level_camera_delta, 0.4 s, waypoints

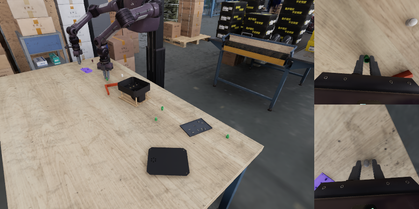R -742 614 1649, 0 100 1, -16 -1 99, 28. L -394 608 1295, 0 100 0, 98 0 -18, 15. Base. Camera 1394, 1 55 83, 100 -1 0

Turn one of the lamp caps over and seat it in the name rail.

R500501500500500500472 L500500500500500500485 B500500500
